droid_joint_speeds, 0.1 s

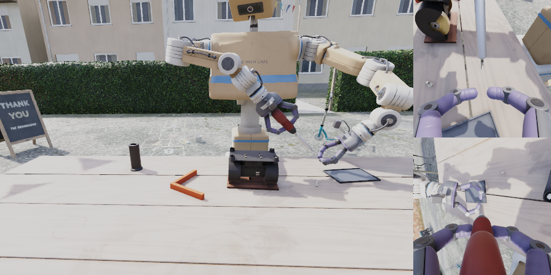R joints 88 10 -102 88 -34 6 -100, 389 97 175, 0 70 -72, 0 -72 -70, 23, tips 0 -20 130, 0 19 130. L joints 64 36 -81 55 -71 33 102, 390 209 55, -20 -70 -69, -98 14 14, 12, tips 0 15 130, 0 -14 130. Torso joints 512. Base. Camera 1160 -131 366, -96 -8 -28, -8 100 -2

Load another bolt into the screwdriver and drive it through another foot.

[0.00, 0.00, 0.00, 0.00, 0.00, 0.00, 0.00, 0.94, 0.000, 0.000, 0.000, 0.000, 0.000, 0.000, 0.00, 0.00, 0.00, 0.00, 0.00, 0.00, 0.00, 0.90, 0.000, 0.000, 0.000, 0.000, 0.000, 0.000, 0.000, 0.000, 0.000, 0.00]
